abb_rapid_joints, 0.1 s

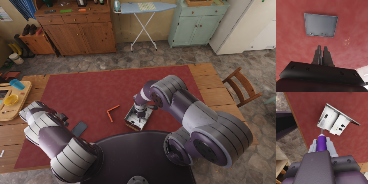R joints -27 -6 91 72 0 23 -63, 308 -62 1074, -1 0 -100, 100 -1 -1, 30. L joints 47 88 12 54 0 21 -2, 385 534 888, 5 5 -100, -70 71 0, 9. Torso joints 977. Base. Camera 11 -7 1839, 53 -7 -84, -13 -99 0
T_ROB_R: MoveAbsJ [-27.0,-5.8,91.4,72.1,-0.1,23.0,-62.9], vmax, fine, tool0;
T_ROB_R: g_MoveTo 30.4;
T_ROB_L: MoveAbsJ [46.8,88.2,12.4,53.8,0.0,21.4,-2.1], vmax, fine, tool0;
T_ROB_L: g_MoveTo 9.4;
Set_torso [976.8];
Set_base [0.0,0.0,0.0];

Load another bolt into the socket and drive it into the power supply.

T_ROB_R: MoveAbsJ [-27.0,-5.4,91.8,71.4,-0.1,22.8,-62.8], vmax, fine, tool0;
T_ROB_R: g_MoveTo 20.7;
T_ROB_L: MoveAbsJ [46.8,89.0,12.2,53.1,0.0,21.6,-2.2], vmax, fine, tool0;
T_ROB_L: g_MoveTo 9.7;
Set_torso [970.6];
Set_base [0.1,-0.1,0.0];
